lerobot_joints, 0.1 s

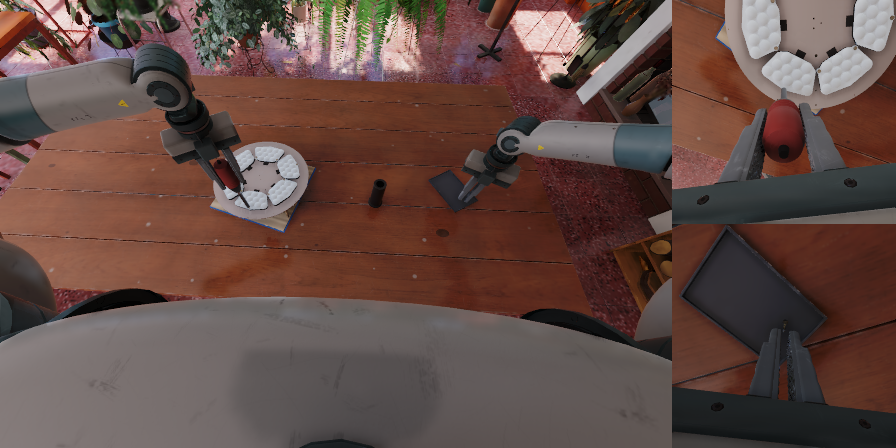R joints 82 56 -114 97 -99 60 71, 559 -401 32, -1 0 -100, -45 -89 0, 9. L joints 77 59 -82 130 -97 92 -80, 463 282 212, 0 0 -100, 49 -87 0, 36. Torso joints 762. Base. Camera 117 3 706, 43 2 -90, 5 -100 0
{"right_j1.pos": 81.5, "right_j2.pos": 56.4, "right_j3.pos": -113.9, "right_j4.pos": 96.9, "right_j5.pos": -99.4, "right_j6.pos": 60.2, "right_j7.pos": 70.7, "right_grip.pos": 7, "left_j1.pos": 77.3, "left_j2.pos": 58.6, "left_j3.pos": -82.3, "left_j4.pos": 129.8, "left_j5.pos": -97.4, "left_j6.pos": 92.0, "left_j7.pos": -79.9, "left_grip.pos": 28, "t1.pos": 762.4, "forward.pos": 0.0, "left.pos": 0.0, "turn_left.pos": 0.0}

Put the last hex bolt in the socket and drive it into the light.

{"right_j1.pos": 81.4, "right_j2.pos": 56.4, "right_j3.pos": -113.9, "right_j4.pos": 96.8, "right_j5.pos": -99.4, "right_j6.pos": 60.0, "right_j7.pos": 70.7, "right_grip.pos": 7, "left_j1.pos": 77.4, "left_j2.pos": 58.6, "left_j3.pos": -82.3, "left_j4.pos": 129.9, "left_j5.pos": -97.3, "left_j6.pos": 92.0, "left_j7.pos": -79.8, "left_grip.pos": 0, "t1.pos": 762.5, "forward.pos": 0.0, "left.pos": 0.2, "turn_left.pos": 0.0}
